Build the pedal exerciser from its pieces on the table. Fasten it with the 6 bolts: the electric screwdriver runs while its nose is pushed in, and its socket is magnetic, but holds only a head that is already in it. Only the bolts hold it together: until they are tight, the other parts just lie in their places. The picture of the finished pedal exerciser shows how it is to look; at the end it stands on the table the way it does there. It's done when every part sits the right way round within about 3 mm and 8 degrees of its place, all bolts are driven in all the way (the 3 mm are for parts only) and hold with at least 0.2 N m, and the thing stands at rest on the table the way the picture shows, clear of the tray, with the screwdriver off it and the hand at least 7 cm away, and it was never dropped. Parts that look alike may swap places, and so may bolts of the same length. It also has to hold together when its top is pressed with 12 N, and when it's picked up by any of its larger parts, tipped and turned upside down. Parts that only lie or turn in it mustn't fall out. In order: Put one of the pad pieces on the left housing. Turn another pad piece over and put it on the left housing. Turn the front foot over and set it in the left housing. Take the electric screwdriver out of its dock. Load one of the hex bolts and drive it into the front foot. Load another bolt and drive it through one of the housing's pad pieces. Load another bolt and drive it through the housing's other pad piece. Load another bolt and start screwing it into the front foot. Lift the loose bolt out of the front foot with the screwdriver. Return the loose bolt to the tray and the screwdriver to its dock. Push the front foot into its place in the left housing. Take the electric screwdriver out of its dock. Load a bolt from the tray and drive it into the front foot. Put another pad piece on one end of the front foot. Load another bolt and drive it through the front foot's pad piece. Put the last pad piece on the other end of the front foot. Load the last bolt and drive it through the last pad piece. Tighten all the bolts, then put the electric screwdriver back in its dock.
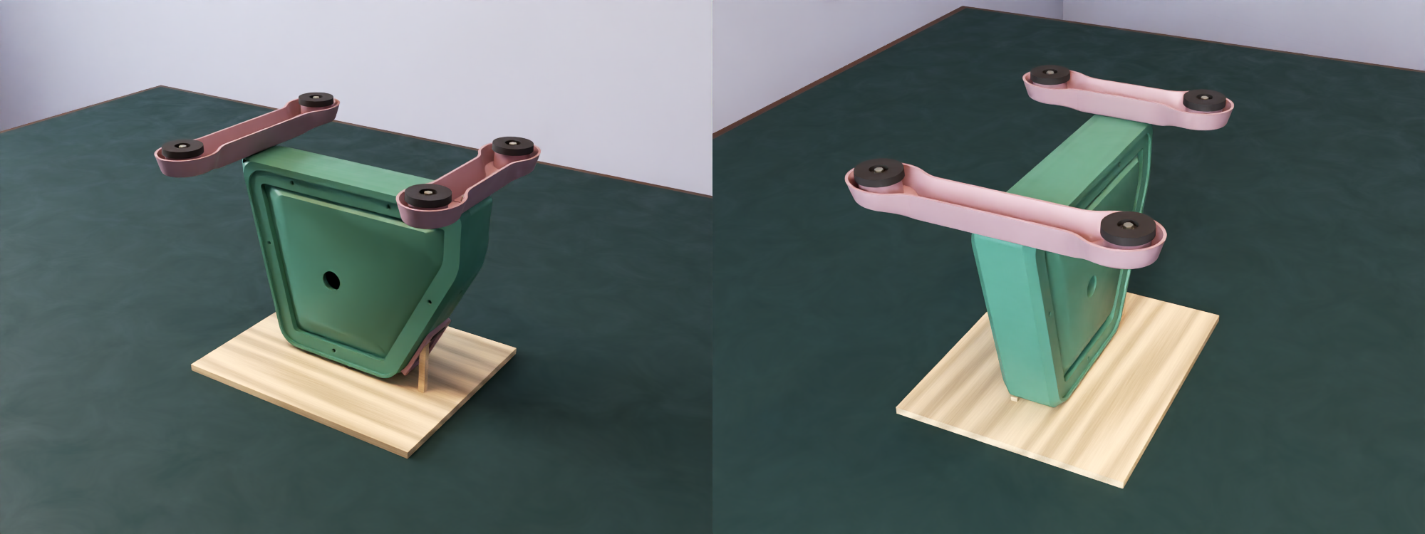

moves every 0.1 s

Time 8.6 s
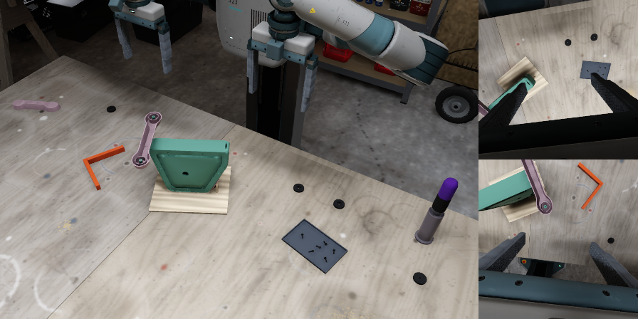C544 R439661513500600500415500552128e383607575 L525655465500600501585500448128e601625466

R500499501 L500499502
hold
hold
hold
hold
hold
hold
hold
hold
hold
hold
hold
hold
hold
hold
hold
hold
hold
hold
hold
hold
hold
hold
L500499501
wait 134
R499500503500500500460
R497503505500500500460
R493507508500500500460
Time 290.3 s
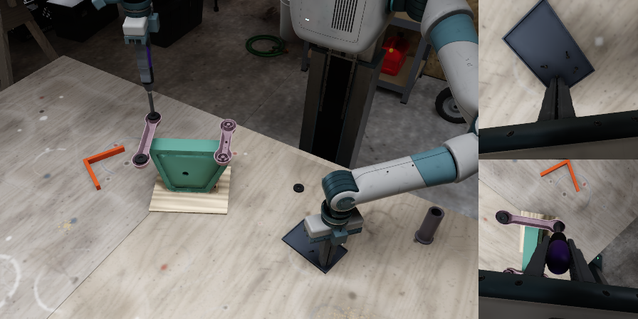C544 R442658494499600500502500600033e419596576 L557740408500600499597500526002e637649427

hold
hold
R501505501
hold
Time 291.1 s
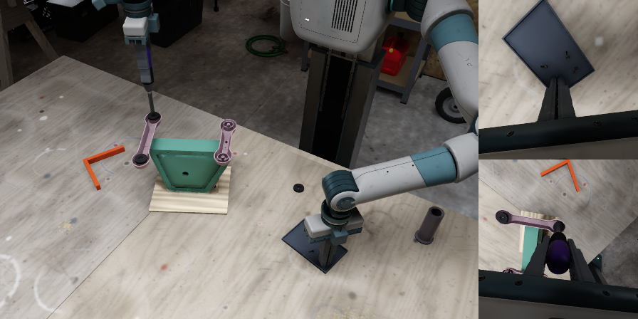C544 R442659494499600500501500600033e419596576 L557740408500600498597500526002e637649427

hold
Re494555490
hold
hold
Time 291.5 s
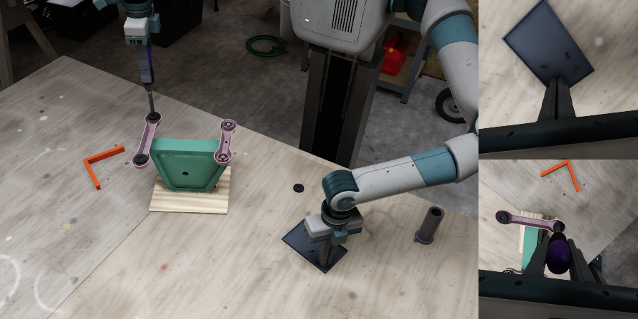C544 R443659494498600500501500600033e419602574 L557740408500600498597500526002e637650427

hold
hold
hold
hold
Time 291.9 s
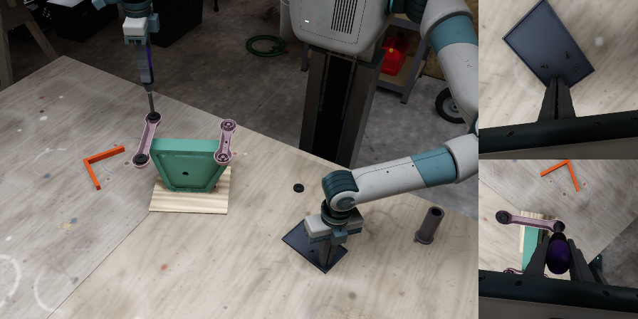C544 R442659494499600500502500600033e418609574 L557740408500600499597500526002e637650427

hold
hold
hold
hold
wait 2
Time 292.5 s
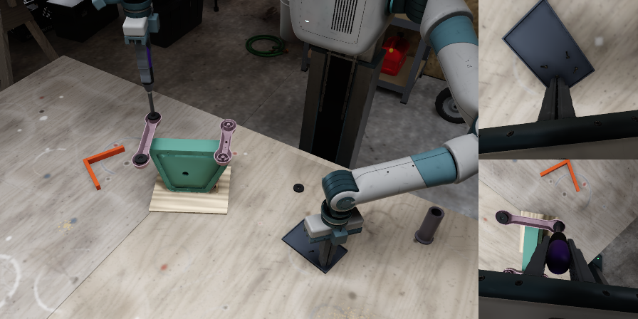C544 R442659494499600500502500600033e418609574 L557740408500600498597500526002e637650427

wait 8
R504503499501500502500
R508502497504500506500e504493482
R513501494507500511500e509482469
R517501491509500515500e514473458
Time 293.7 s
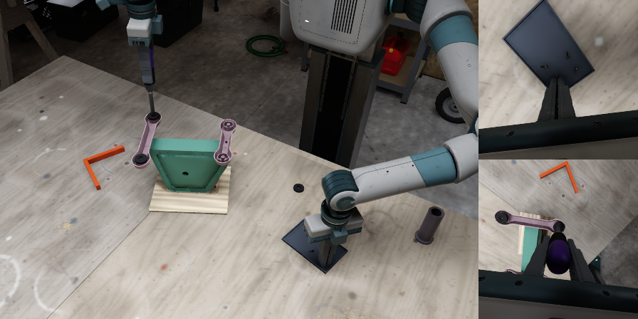C544 R444659493494600503502497600033e419607570 L557740408500600498597500526002e637650427

R520502489510500517500e519468451
R522504489511500519500e524466446
R520505490510500517500e526469448
R518505491509500515500e525474454
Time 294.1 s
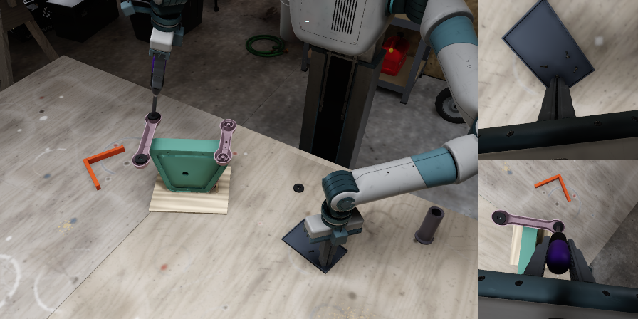C544 R450659489475596514503486599033e426596554 L557741408500600499597500526002e637650427

R512503494506500510500
R507502498503500506500
hold
hold
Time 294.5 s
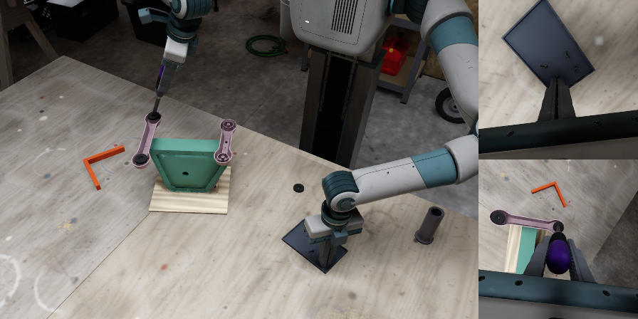C544 R453660488466592520505481598033e430592546 L557741408500600499597500526002e637650427

hold
hold
hold
hold
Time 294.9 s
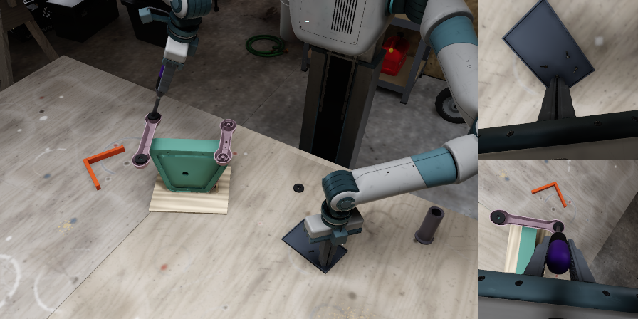C544 R453660488466592519505481598033e430592546 L557740408500600499597500526002e637650427

hold
hold
hold
hold
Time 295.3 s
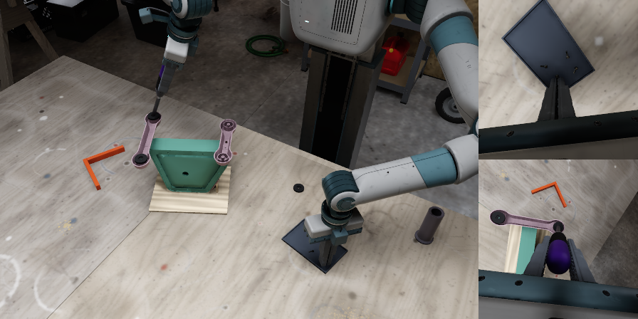C544 R453660488466592519505481598033e430592546 L557740408500600499597500526002e637650427

hold
hold
hold
hold
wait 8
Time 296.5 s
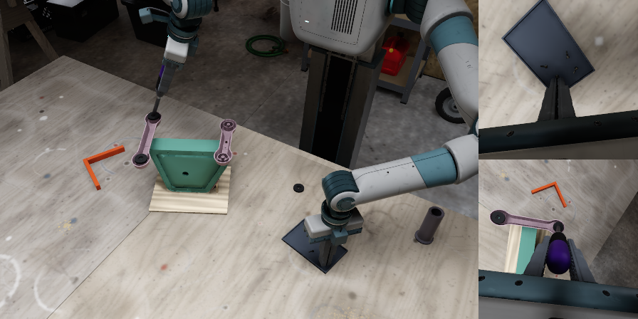C544 R453660488466592519505481598033e430592546 L557741408500600499597500526002e637650427

hold
hold
hold
hold
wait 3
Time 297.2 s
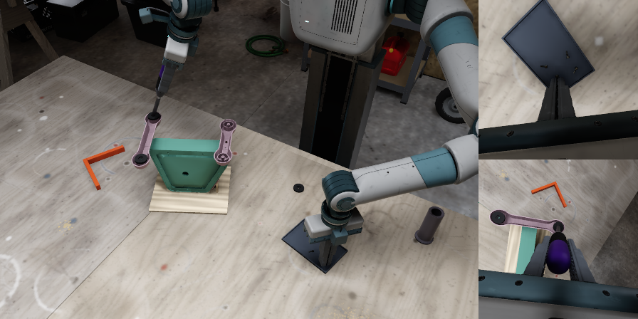C544 R453660488466592519505481598033e430592546 L557741408500600499597500526002e637650427

hold
hold
hold
hold
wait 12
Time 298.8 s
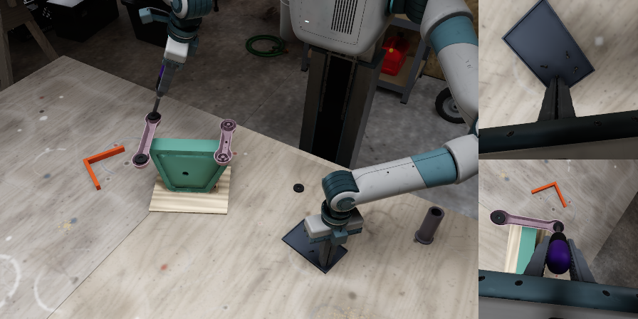C544 R453660488465592519505481598033e430592546 L557741408500600499597500526002e637650427

R500499501e502497498 L500498501
R501497500e504493497 L501497501
R502494499e505488497 L501494501
R504490499e507485496 L501491500
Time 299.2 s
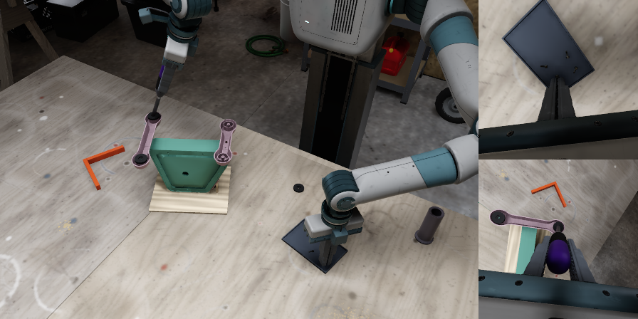C544 R453660488466592520505481598033e431590546 L557740408500600499597500526002e638650427

R509486496500500499500e510479495 L500487501
R514484494499500498500e514475493 L499484502501499501500
R522482490498500497500 L496480507503498503500
R530482487497500496500e516480485 L493476513507497506500
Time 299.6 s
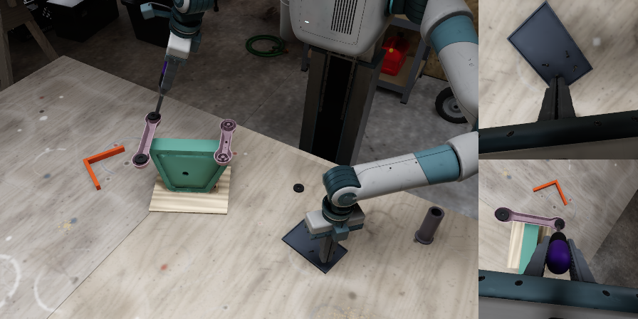C544 R457656486467593519505481598033e434583545 L557736408499600499596501527002e638648427

R542482483497500495500 L489473522512495511500
R553482481496500494500 L485471529517492515500
R561483478495500492500 L482470537521490518500
R565483475495500492500e525492471 L480467543525488520500
